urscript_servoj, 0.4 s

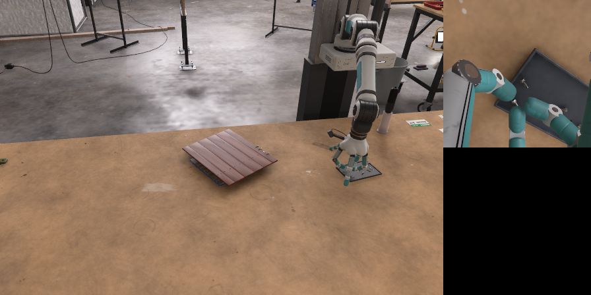R joints 20 72 47 -5 60 -98, 736 -264 33, -1 -7 -100, 17 98 -7, 16, tips 0 -16 133, 112 -37 130, 9 13 132, -9 13 132, -113 -36 129. Torso joints 672. Base. Camera 1743 -894 864, -82 11 -56, 14 99 0
servoj([0.3483, 1.2629, 0.8190, -0.0838, 1.0476, -1.7153])
rq_move(230)
set_thumb([0.000, -0.016, 0.133])
set_index([0.112, -0.037, 0.130])
set_middle([0.009, 0.013, 0.132])
set_ring([-0.009, 0.013, 0.132])
set_little([-0.113, -0.036, 0.129])
set_torso([0.672])
set_base([0.000, 0.000, 0.0000])

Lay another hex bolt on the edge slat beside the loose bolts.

servoj([0.3553, 1.2753, 0.8451, -0.0854, 1.0092, -1.7190])
rq_move(229)
set_index([0.113, -0.037, 0.129])
set_middle([0.009, 0.013, 0.133])
set_ring([-0.010, 0.013, 0.132])
